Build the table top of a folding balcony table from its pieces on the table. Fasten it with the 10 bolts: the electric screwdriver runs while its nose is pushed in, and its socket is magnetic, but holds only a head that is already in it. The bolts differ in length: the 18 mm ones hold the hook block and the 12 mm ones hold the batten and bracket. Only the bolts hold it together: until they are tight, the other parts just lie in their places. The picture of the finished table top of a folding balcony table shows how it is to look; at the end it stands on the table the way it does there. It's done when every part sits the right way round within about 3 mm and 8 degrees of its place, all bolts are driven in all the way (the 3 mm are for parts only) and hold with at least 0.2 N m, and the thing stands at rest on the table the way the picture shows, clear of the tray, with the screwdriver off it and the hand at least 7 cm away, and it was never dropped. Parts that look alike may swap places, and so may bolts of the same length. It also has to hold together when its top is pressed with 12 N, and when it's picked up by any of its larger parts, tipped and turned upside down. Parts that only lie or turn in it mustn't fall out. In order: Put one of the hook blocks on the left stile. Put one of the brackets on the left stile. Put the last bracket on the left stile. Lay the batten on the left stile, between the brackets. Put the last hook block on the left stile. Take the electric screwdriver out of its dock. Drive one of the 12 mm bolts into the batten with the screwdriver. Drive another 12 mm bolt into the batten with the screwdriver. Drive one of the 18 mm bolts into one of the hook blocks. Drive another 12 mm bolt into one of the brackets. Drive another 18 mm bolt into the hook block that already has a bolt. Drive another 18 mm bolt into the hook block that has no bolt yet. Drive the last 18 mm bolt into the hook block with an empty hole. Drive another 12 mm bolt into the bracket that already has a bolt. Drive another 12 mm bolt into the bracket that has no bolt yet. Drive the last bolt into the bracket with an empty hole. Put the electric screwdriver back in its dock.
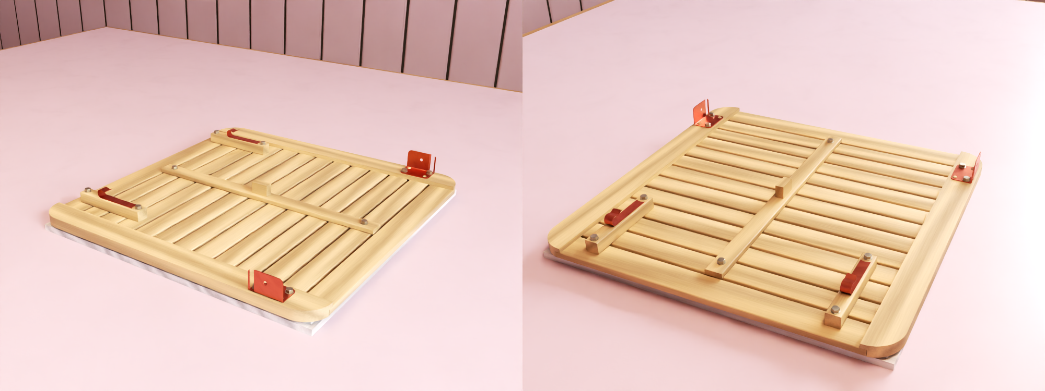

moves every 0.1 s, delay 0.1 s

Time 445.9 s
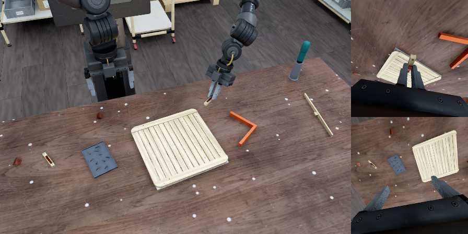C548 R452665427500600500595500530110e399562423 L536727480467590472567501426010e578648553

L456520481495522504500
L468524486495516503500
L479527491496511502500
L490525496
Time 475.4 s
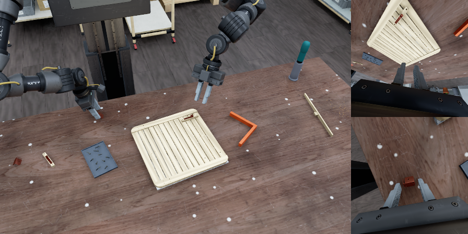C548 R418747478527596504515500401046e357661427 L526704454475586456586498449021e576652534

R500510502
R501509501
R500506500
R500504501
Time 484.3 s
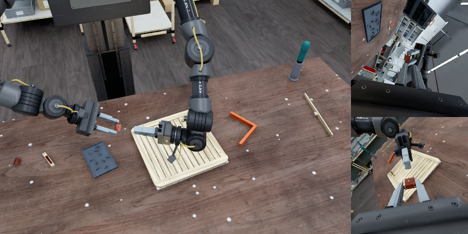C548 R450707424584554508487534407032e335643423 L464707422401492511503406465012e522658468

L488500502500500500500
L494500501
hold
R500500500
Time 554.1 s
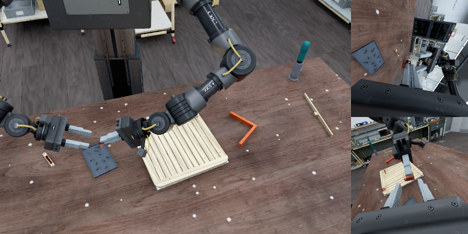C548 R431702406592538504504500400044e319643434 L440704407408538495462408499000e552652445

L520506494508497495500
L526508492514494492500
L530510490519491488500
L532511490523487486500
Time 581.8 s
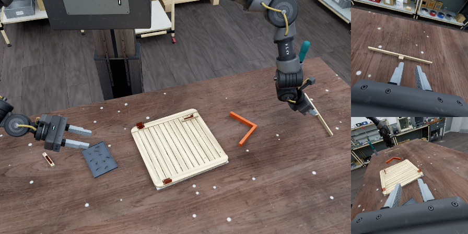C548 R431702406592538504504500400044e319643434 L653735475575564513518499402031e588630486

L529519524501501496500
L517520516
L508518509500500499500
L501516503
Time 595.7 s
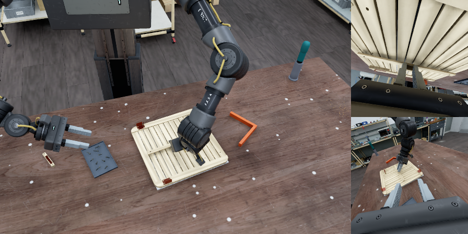C548 R431702406592538504504500400044e319643434 L505745436474578557409500459016e542642433

L500500500
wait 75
L501501501499500499500
L501502501498499499500
L501503501498499499500
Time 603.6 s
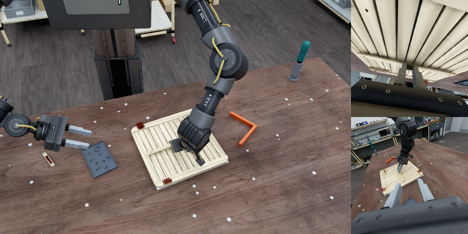C548 R431702406592538504504500400044e319643434 L505745437475579556409500459016e543641433

L501503501
L500503501
hold
L499502501
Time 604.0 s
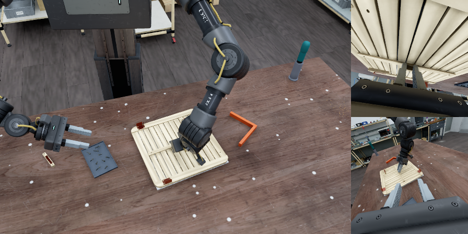C548 R431702406592538504504500400044e319643434 L505746437475580555409500458016e543642434

L500503501
hold
hold
hold
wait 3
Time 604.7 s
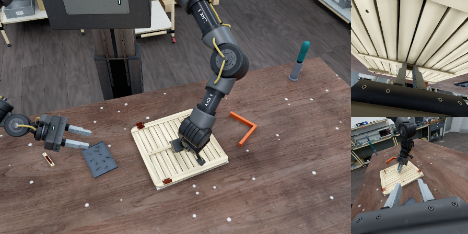C548 R431702407592538504504500400044e319643434 L505746437475580555409500458016e543642433

hold
hold
hold
hold
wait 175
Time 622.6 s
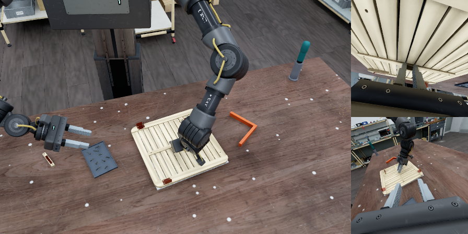C548 R431702406592538504504500400044e319643434 L505747437475580555409500458016e543642433

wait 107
L500501500500500500515
L500501500500500500511
hold
hold
R498501501500500500482 L500498501
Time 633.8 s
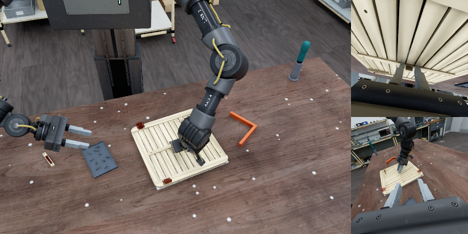C548 R431702406592538504504500400044e319643434 L505747437475580555409500458027e542643433

R493502502501500501500 L500493501
R486505504502501503500 L500485500499500500500
R478508506504502507500 L501476499
R471512509506504511500 L501467497496500498500
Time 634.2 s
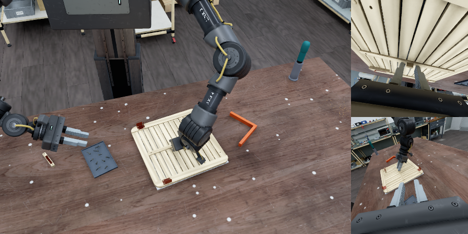C548 R427703407591540504504502400026e317643435 L505743437475580555409500458027e544641434

R465515510510506517500 L501460494491500496500
R461518511512508522500 L501455488485500493500
R459519511514511526500 L502452481478500491500
R459520510514513528500 L503453476474500489500
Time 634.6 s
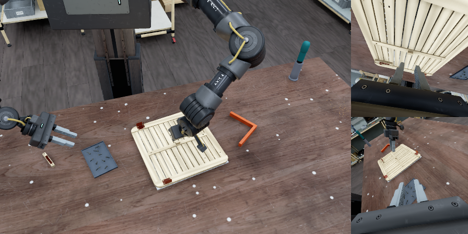C548 R412710412577563503490517402026e310635437 L506725433482591539409500458027e557626436

R460520509513515529500 L504457475474500489500
R461521508511516529500 L504464477477500490500
R461523508510517529500 L503470479481500491500
R463524508509518528500e517490482 L502476483486500493500
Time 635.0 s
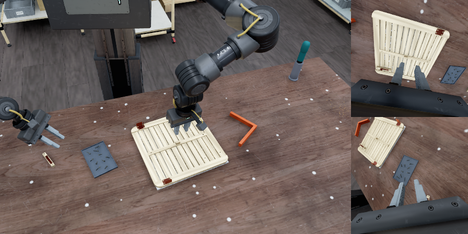C548 R399717415553585501466523409026e310630435 L507712425494599511409499458027e561616438

R464527509507519529500 L501481486491501496500
R466530509505519528500 L501487490496500498500
R469534508503518526500
R475537506502515522500
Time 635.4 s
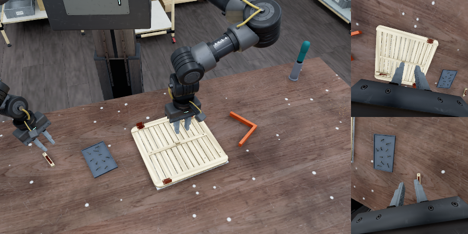C548 R385728418520598500438513423026e317628429 L508705420499600500409499458027e561611437

R482537505501511517500
R489533503500507511500
R495527502
R498520500
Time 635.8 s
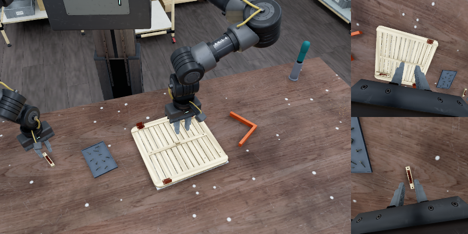C548 R378741419500600500426500432026e327636425 L508705420499600500409499458027e560611436

R499514500
R500508500 L500499500
R501504501
hold
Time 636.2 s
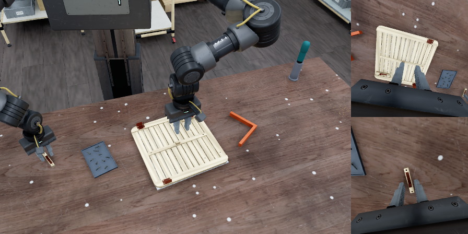C548 R378746419500600500426500432026e329640426 L508705420499600500409499458027e560611436

hold
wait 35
R500501500
R499505500
R499509500
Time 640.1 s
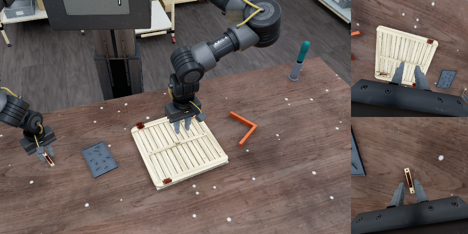C548 R378746419500600500426500432026e329640426 L508705420499600500409499458027e560611436

R499510500
R500509500
R500506501
R500504500
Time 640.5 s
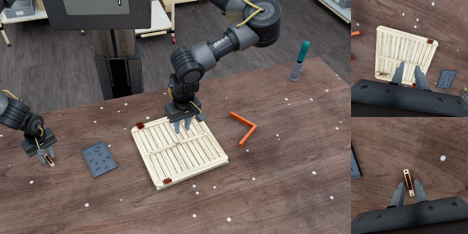C548 R378750419500600500426500432026e329642426 L508705420499600500409499458027e560611436

hold
R500501499
R500501500500500500475
hold
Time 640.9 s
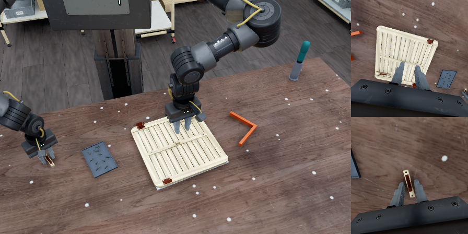C548 R378751419500600500426500432026e330643427 L508705420499600500409499458027e560611436

hold
hold
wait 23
R500499500
R500494500
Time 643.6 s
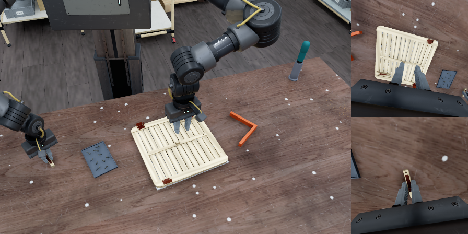C548 R378751419500600500426500432011e330643427 L508705420499600500409499458027e560611436

R500487500
R500476500
R500467501
R499460501e493473493
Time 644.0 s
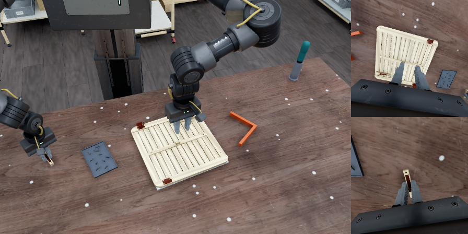C548 R378746419500600500426500432011e328640426 L508705420499600500409499458027e560611436

R499459501
R499466501
R500475501
R500486500
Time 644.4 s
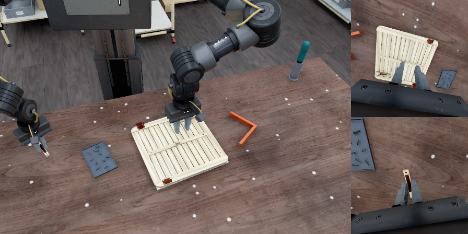C548 R378730420500600500426500432011e325629424 L508705420499600500409499458027e560611436

hold
hold
hold
hold
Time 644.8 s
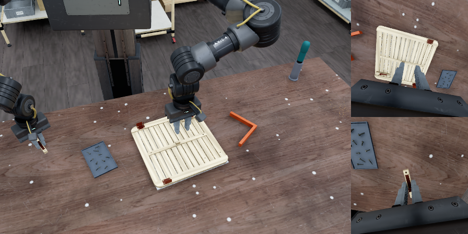C548 R378728420500600500426500432011e325628423 L508705420499600500409499458027e560611436

R500500501
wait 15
B500500501
R502500499 L502500502 B497500508
R507500496500498500500 L507500506500499500500 B492500520
R515499493500496500500 L515500512499496500500 B487500534
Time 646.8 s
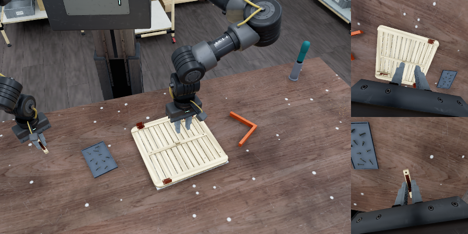C548 R381729419500600500429500430011e328628422 L511705423499600501410500456027e563611442

R523498492500494501500 L522500518499494500500e518497517 B483499547
R527498492499494501500 L524500521500493500500 B479499559
R527498493499494500500 L522500521500494500500 B475498567
R522499495500495500500 L516499519500495500500 B472498572
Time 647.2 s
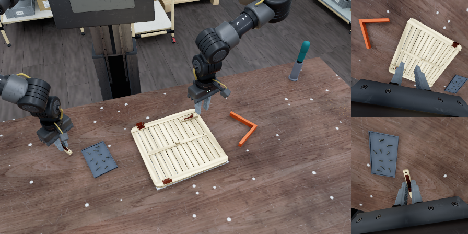C548 R403728418499600500444500417011e346628414 L530705448499600500421500438027e576610468

R517499498500496499500 L511499516500496500500 B471498576
R510499500499497500500 L506499512 B471498576
R506500500 L503500507500498500500 B471498577
B473498573
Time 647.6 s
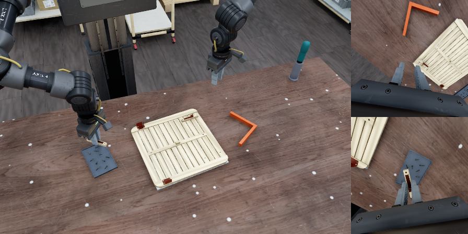C548 R432728426500600500469500405011e377629409 L545705489499600500441499419027e586610519

R497500499 L498499497500500500500 B475498566
R490500498501502500500 L495499490500502500500 B479499556
R484501496501504499500 L493499483500504500500 B482499546
R479501495501505499500 L492500478500505500500 B487499534
